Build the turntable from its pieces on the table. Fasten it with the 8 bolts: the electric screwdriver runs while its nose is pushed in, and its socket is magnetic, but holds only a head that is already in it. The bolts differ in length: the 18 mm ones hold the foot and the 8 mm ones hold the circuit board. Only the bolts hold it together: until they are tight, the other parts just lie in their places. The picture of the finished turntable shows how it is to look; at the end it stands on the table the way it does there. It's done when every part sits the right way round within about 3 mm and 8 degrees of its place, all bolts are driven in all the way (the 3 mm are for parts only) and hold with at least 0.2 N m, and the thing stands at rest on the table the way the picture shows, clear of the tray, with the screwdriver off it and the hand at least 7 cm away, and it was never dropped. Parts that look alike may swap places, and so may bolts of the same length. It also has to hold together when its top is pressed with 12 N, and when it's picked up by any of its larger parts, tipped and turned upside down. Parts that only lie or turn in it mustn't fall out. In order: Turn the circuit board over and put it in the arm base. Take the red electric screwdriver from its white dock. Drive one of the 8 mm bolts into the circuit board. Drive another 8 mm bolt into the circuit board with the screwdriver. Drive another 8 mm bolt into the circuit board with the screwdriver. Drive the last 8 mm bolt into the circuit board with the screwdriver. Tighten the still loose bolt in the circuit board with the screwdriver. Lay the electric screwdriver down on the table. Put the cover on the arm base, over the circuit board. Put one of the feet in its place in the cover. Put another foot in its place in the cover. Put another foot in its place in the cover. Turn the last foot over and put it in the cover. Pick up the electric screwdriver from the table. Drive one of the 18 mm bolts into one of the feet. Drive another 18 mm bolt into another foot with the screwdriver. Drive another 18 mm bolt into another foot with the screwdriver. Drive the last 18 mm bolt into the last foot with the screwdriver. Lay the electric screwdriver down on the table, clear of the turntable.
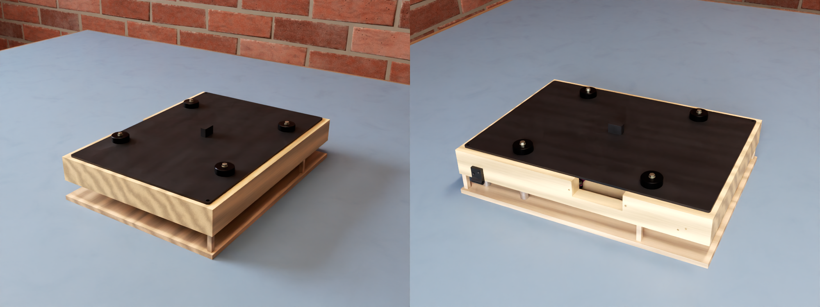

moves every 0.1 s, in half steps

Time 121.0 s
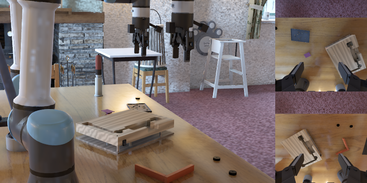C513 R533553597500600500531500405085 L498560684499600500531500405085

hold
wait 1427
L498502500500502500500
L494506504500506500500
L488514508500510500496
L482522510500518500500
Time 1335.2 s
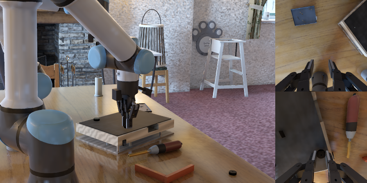C513 R487611596500600500550500413023 L455573699499600500506500400040

R498514500
R498510500
R500506500
R500504500
R500502500
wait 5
R500502500500500500514
R500502500500500500511
hold
hold
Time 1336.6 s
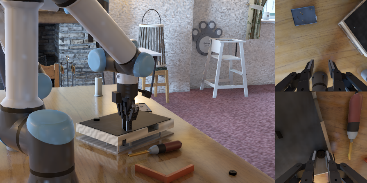C513 R487613596500600500550500413023 L455573699499600500506500400040

hold
hold
hold
hold
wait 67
R500496500
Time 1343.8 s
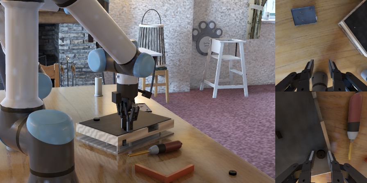C513 R487613596500600501550500413034 L455573699499600500506500400040

R500484500
R502472498
R508460494
R520458486
R539474473500502500500
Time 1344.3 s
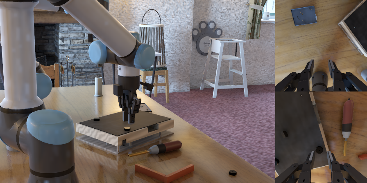C513 R489605594501600501550500413034 L455573699499600500506500400040

R557494461498504502500
R569502451498506502500
R577504447500506500500
R581506445500506498500
R579508445498506498500
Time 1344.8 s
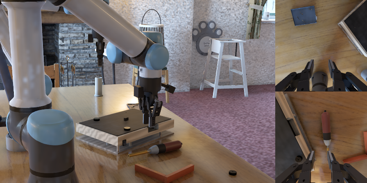C513 R508605582500600501546501411034 L455573699499600500506500400040

R579508443498506500500
R579508443498506500504
R581508445498506498500
R581508447500506498496
R579508449500506498500
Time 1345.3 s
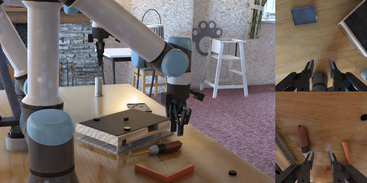C513 R530607566499600501540501409036 L455573699499600500506500400040

R579506447498506498500
R579506447498506498500
R579506447500506498500
R577508445500506500500
R577508443498506500500
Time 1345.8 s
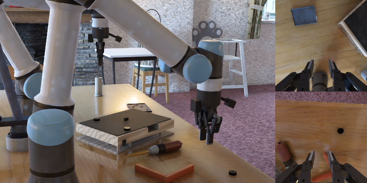C513 R552609552500600501535501406035 L455573699499600500506500400040

R577508445498506498500
R573512449500506498500
R557524459
R537534473498502498500
R516532490
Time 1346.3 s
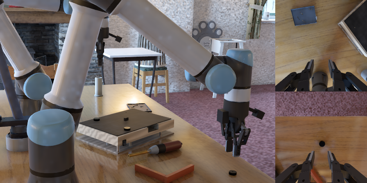C513 R569614540500600500531500405035 L455573699499600500506500400040

R504524498
hold
hold
R500500502
hold
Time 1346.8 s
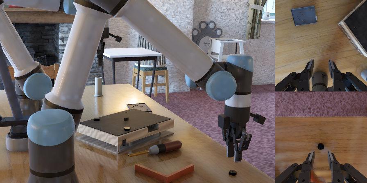C513 R570618539501600500531500405035 L455573699499600500506500400040

hold
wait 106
R500506500
R500516500
R498528500
R498536500
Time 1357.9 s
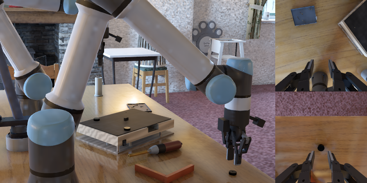C513 R570621540500600500531500405035 L455573699499600500506500400040

R500536500
R500530502
R500524502
R500516500
R500510500
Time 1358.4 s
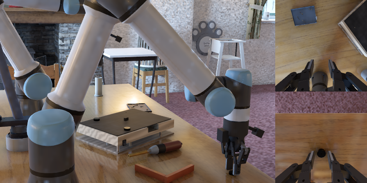C513 R570629540500600500531500405035 L455573699499600500506500400040

hold
hold
R500500500
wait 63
R500500500500500500465
hold
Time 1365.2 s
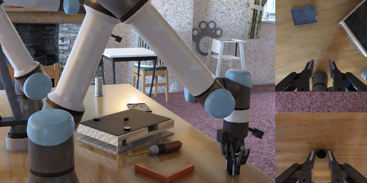C513 R570629540501600500531499405023 L455573699499600500506500400040

hold
hold
hold
R500488500
R500474500
R496462508
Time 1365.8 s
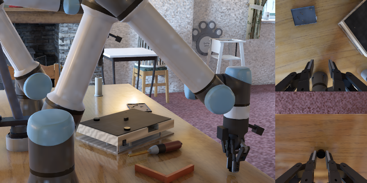C513 R570626540501600500531500405023 L455573699499600500506500400040

R488456518
R477462536
R465474553
R457480567500500502500
R451478577
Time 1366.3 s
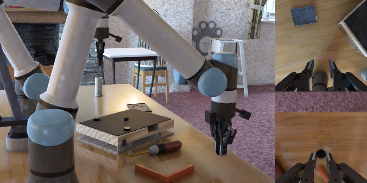C513 R562617551501600500531499405023 L455573699499600500506500400040

R448480581
R450480581
R450480581
R450480581
R451480579
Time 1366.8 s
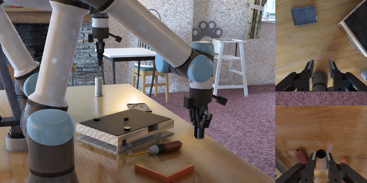C513 R546611576500600500531499405023 L455573699499600500506500400040

R451480579
R451480579
R450480581
R448480581
R450480583
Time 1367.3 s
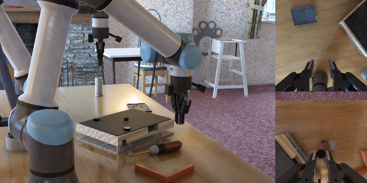C513 R533606596500600500531500405023 L455573699499600500506500400040

R448480581
R448478581
R449478579
R451480577
R459494565
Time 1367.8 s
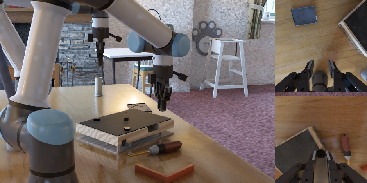C513 R518600620500600500531500405023 L455573699499600500506500400040

R469510551
R481522528
R494524510
R500518502
hold
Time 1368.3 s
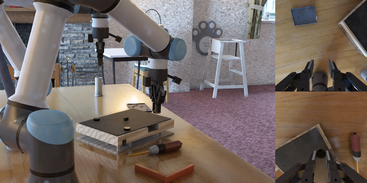C513 R514605625500600500531500405023 L455573699499600500506500400040

hold
hold
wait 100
R500508500
R498518500
R498526500
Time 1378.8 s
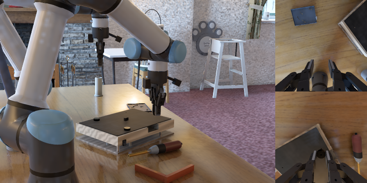C513 R514607625500600500531500405023 L455573699499600500506500400040

R498528500
R500526500
R500518500
R500512498
R500508498
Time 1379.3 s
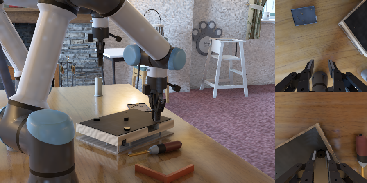C513 R514613625500600500531500405023 L455573699499600500506500400040

R500504500
hold
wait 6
R500502500500500500515
R500502500500500500511
hold
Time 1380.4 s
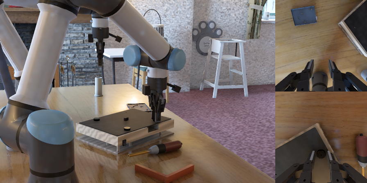C513 R514613625500600500531500405031 L455573699499600500506500400040

R500500500
hold
hold
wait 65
R500496500
R500484500
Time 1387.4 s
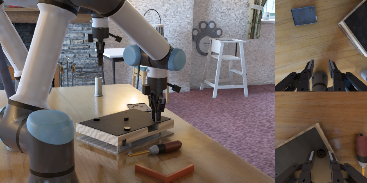C513 R514613625500600500531500405034 L455573699499600500506500400040

R500470498
R502460488500502500500
R504460474500506500500
R507474452500508500500
R507492430500512500504
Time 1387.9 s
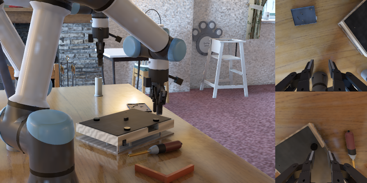C513 R515604617500600501527501404034 L455573699499600500506500400040

R510502414500514500500
R512504404500516500497
R512504400498518500500
R508504402498516500500
R506502402498516500500
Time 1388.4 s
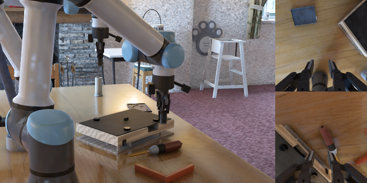C513 R518605590500600501511501401035 L455573699499600499506500400040

R504502400498516500500
R502502402498516502500
R502504402498518500500
R502504402498518500500
R502502402498516500500
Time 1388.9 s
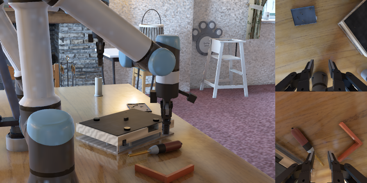C513 R519606563500600501495501400035 L455573699499600500506500400040

R500502402498516500500
R500504402498516500500
R500504402498516500500
R498504400498518500500
R498504400496518502500
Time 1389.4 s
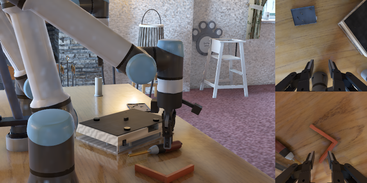C513 R519607536501600502479502402035 L455573699499600500506500400040

R498502400496516502500
R496500400498516500500
R496500400498516500500
R496502400498516500500
R496504402498516500500
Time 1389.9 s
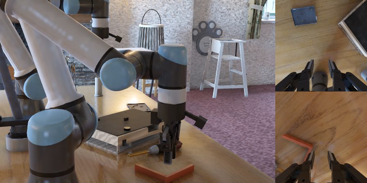C513 R518608508501600502465502407035 L455573699499600500506500400040

R494502402496518500500
R494500398496518502500
R492500400498516502500
R490502398498516500500
R490504398498518500500
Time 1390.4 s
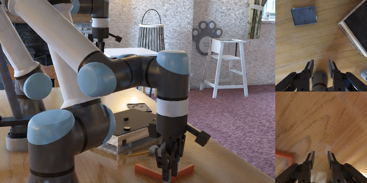C513 R515609481501600501450501414035 L455573699500600500506500400040

R488502400498518502500
R486502400498516502500
R486502400496516500500
R482502402496516500500
R476502404498516500500
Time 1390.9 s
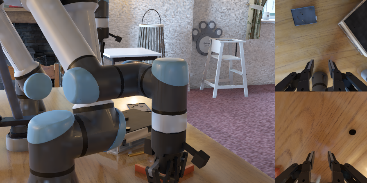C513 R511609454501600501437501423035 L455573699500600500506500400040

R472502403498518500500
R470504403498518502500
R470504403498516502500
R470508409498514500500
R475518428498512500500
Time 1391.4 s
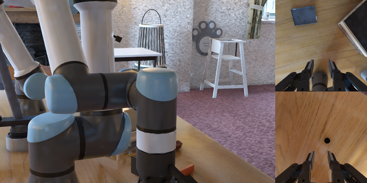C513 R503611429501600501426501433035 L455573699500600500506500400040

R483530450498510500500
R492532474
R498528492
hold
R500504500 L500500502
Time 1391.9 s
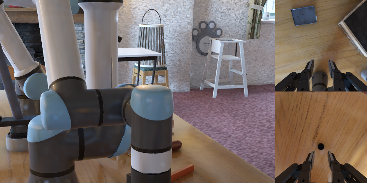C513 R501617424501600500424501436035 L455573699499600500506500400040

hold
L500500500
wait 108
R500502500
R502510500
R502520500
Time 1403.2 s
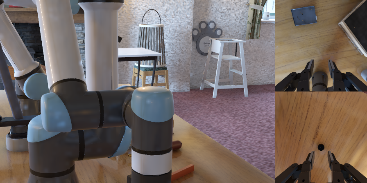C513 R501619424501600500424500435035 L455573699499600500506500400040

R500532500
R500538500
R500534502
R500526502
R500520500
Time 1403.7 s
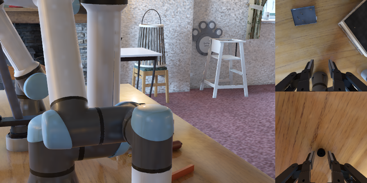C513 R501627424500600500424500435035 L455573699499600500506500400040

R500516500
R498510502
hold
R500500500
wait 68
R500500500500500500465
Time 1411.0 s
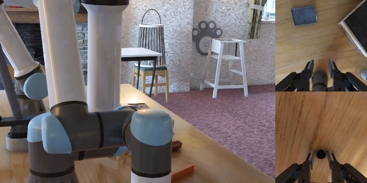C513 R501629424501600500424500435035 L455573699499600500506500400040

L502500492498502498500
L504500480496504494500
R500492500 L509500466492508488500
R500478502500500502500 L513500452490510484500
R504466510502502504500 L517500436488512478500
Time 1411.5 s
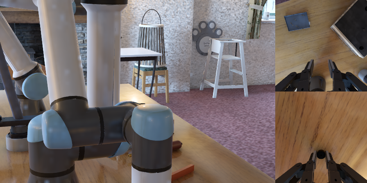C513 R501626425500600500423500436022 L457573690509599494499494400040

R512458522504506506500 L519500422486514474500
R523460540508510512500 L522498416485516470500
R533470561512514518500 L524498416485516470500
R539476573514516524500 L524498416485516470500
R541476579514516526500 L524500416487514468500
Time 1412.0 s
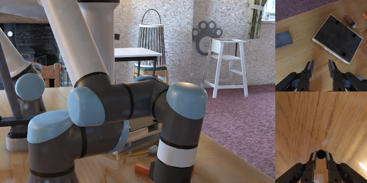C513 R508618437487599507418493444022 L463573670531593480484485403040

R536476587514518526500 L524498416487514466500
R530476593513520528500 L524498416487514466503
R522476596513520528500 L522498416489514466503
R514478598513518528500 L522498416489514466495
R510478600511518530500 L522496416489514464500
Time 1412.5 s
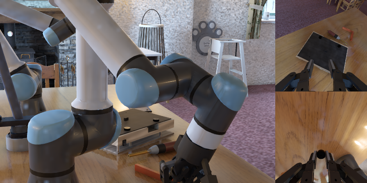C513 R515611466462590522413474458022 L470572645555576466465484408038

R506478600511518532500 L522498416491512464496
R504478598509518530500 L522498416491512464500
R500478598509518530500 L522498416491512464500
R498480598509516532500 L522496416491510464500
R496480600509516534500 L522498418491508464500
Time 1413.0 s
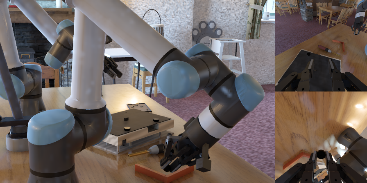C513 R515604493442574534418451469022 L476571622572553456452492413037

R494480600507516534500 L519500426493508468500
R494482600505516532500 L515500438495506472500
R494482602505514532500 L513500452494504478500
R494482598505514532500 L509500468496504484500
R492482598505512534500 L506500484
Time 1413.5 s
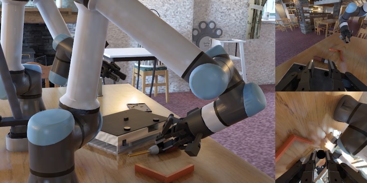C513 R513599520428553544433429476022 L480571609579537451448500415037

R492480600505512534500 L502502494498502496500
R490478600503510536500
R490478598503510536500
R488480598501510536500
R488480600501508536500
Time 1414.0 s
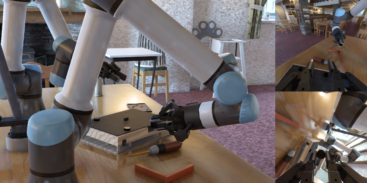C513 R510593547418528549458411480022 L480572609580535451447500415037

R486478598501506536500
R484478596501506536500
R482478594501506536500
R480476592501504536500
R476474592501504538500
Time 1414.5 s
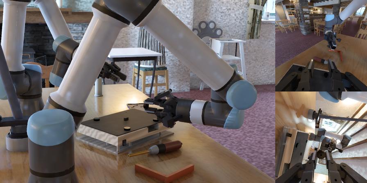C513 R504586573414500551488403481022 L480571609580535451447500415037

R470472591499502538500
R466472589499500538500
R464474585501500536500
R465476575501500534500
R467478563499500528500
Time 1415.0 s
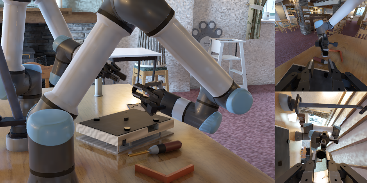C513 R494579596417474550520404482022 L480571609580535451447500415037

R475484546500500522500
R483490532502500516500
R494496516
R498498506
hold
